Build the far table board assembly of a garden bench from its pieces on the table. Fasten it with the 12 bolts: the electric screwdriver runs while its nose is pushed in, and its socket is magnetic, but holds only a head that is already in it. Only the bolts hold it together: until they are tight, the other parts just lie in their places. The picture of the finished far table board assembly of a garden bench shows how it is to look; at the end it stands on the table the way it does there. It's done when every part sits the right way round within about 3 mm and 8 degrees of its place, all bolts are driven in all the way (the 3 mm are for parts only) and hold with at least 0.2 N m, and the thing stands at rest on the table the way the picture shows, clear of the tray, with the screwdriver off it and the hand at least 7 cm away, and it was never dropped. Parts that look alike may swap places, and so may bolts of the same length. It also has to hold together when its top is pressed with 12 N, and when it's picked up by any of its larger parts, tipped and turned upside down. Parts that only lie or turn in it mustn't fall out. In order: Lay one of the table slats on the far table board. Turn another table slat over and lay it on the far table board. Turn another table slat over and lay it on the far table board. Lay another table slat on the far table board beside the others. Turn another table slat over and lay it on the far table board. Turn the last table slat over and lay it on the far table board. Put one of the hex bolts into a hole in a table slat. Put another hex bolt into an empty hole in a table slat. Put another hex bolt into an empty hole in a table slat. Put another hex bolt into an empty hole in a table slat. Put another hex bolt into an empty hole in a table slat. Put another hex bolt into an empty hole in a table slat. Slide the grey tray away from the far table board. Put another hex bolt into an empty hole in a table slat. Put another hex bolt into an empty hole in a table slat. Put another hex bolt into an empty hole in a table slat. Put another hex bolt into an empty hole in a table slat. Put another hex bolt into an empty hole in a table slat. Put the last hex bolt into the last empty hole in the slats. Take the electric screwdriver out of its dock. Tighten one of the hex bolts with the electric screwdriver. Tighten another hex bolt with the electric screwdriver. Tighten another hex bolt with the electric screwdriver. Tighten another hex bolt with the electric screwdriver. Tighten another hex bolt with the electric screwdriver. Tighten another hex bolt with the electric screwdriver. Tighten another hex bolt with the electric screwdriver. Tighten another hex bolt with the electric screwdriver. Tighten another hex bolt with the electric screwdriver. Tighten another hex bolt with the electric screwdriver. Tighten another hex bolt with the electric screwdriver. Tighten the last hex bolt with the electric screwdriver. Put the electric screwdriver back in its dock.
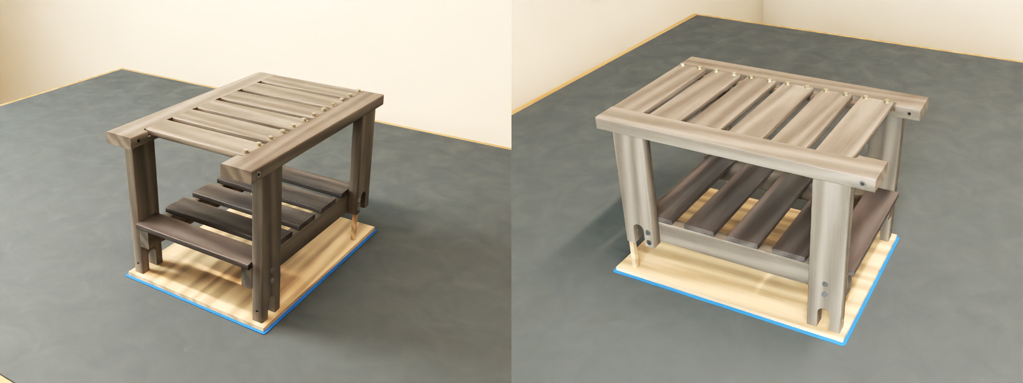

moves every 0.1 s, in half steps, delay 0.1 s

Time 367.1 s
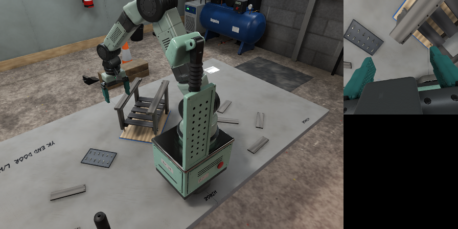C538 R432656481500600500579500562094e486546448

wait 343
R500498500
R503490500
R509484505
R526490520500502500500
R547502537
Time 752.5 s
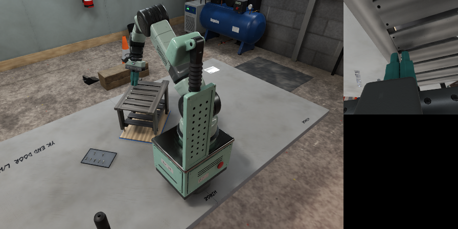C538 R444666527486594470594502465006e479569481

R497506492
R498508491
R498508494
R499508496
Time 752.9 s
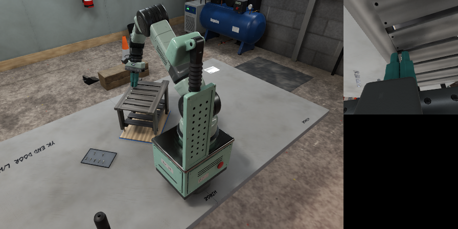C538 R444668526487594470594502465006e479568481

R499506498
R500506500
R501506502
R501504502
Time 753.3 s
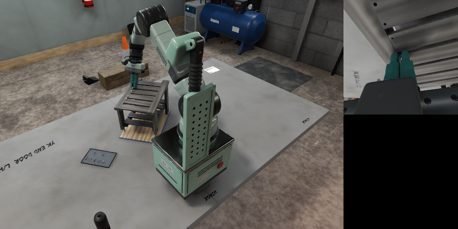C538 R443669526487594470594502465006e479569481

hold
hold
hold
hold
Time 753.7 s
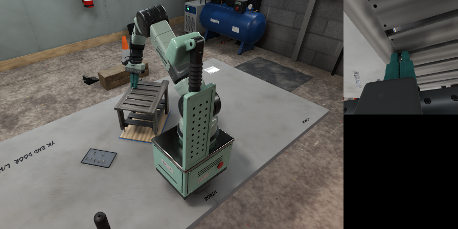C538 R443669526486594470594502465006e479569481

hold
hold
hold
hold
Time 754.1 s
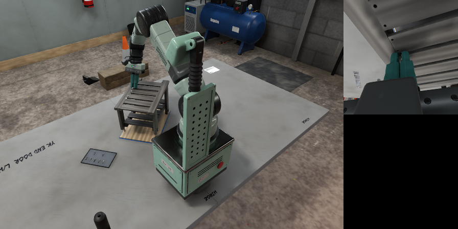C538 R443669526486594470594502465006e479569481

hold
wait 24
R500500500500500500514
R500500500500500500506
hold
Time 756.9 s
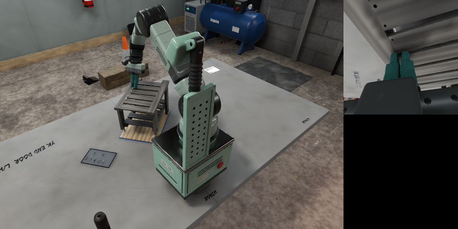C538 R443669526486594470594502465014e479569481

hold
hold
hold
R500496500
R502482499
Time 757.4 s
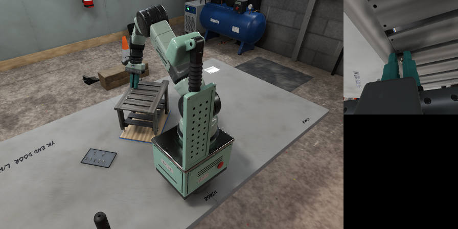C538 R443669526486594470594502465012e479569481

R498470494
R486464478502500499500
R471466456503500498500
R457472435509500495500
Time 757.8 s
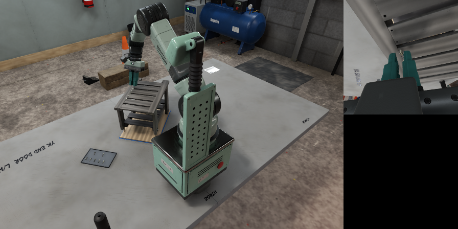C538 R442664524486595470594502465012e479566479

R448480419514500495500
R444494414519500492500
R440502413524500492500
R441510417525500490500
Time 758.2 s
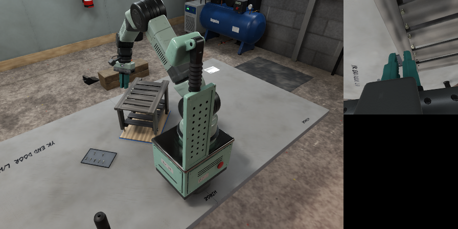C538 R432660509490597479594502465012e476558465

R439516415527498489500
R444520417527498489500
R446524420527500489500
R446528423527500489500
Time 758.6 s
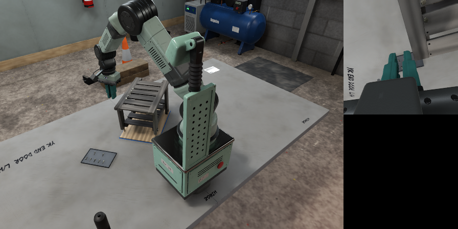C538 R420663491498600498594502466012e469555448

R444536422527500489500
R447540422527500489500
R450550420527500489500
R454554427527500489500
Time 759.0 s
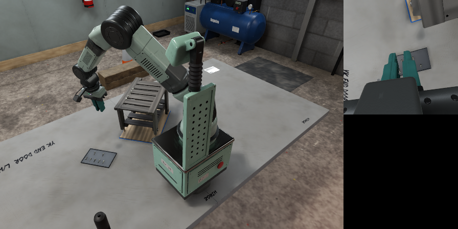C538 R409671475506598518594501466012e458561430

R455560431527498489500
R457566437527498492500
R458576436527498492500
R462580444527500489500
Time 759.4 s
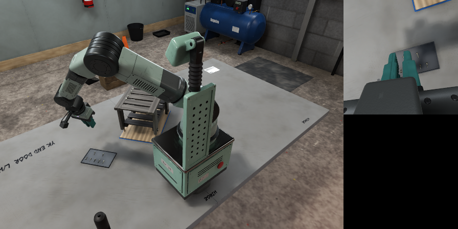C538 R399683461512592536594500467012e447575411

R466580456525500490500
R472586461522498493500
R480584470515498496500
R487574480508500497500
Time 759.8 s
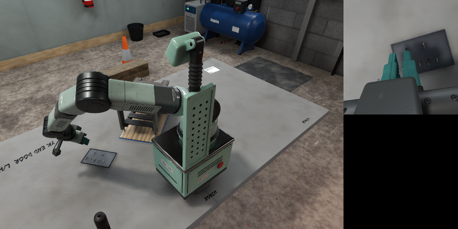C538 R392700450518583552594500467012e439597396

R491562489504500499500
R495550494
R498536497
R497518500500500500500
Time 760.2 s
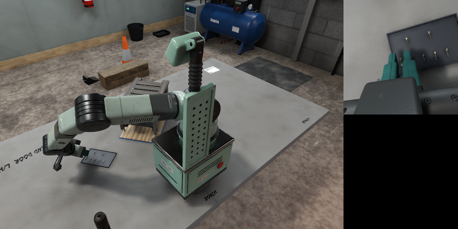C538 R390714447519581556595500467012e436611393

hold
hold
hold
hold
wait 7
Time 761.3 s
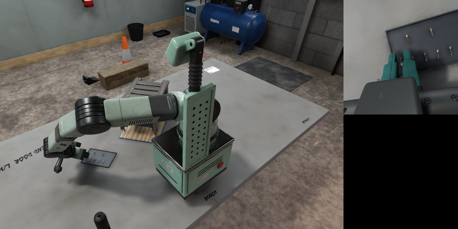C538 R390716447519581556595500467012e435613394

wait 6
R500500500503500500500
R500504500508500501500
R500508500516500501500
R499508498521500501500
R497508500522500503500
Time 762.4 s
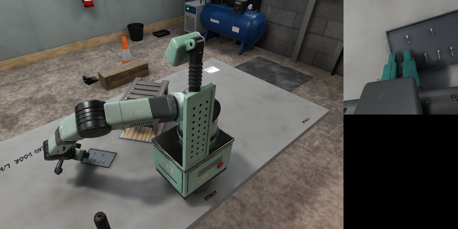C538 R390717447519577560595502467012e436616391

R499508498522500503500
R500506500521500501500
R500506500521500501500
R500508500514500502500
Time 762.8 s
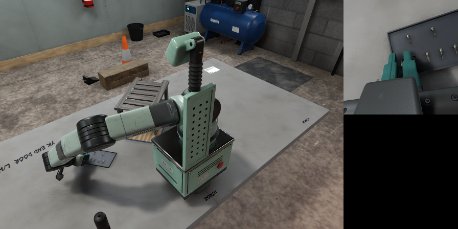C538 R389718447518567572594509468012e438625385

R500508500
R500500500500500500500
hold
hold
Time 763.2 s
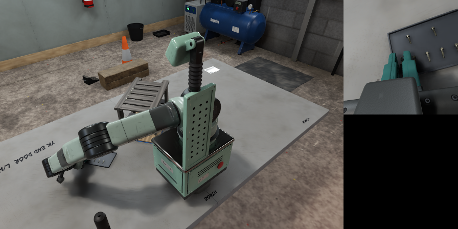C538 R390719447518562576594511469012e439629383

hold
hold
hold
R500500500500500500488
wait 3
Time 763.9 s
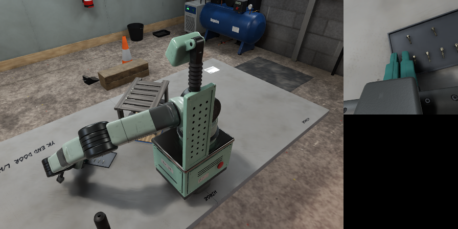C538 R389719447518563576594511469006e439629383

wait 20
R501492502
R501480502
R502460506498500501500
R505440509497500500500
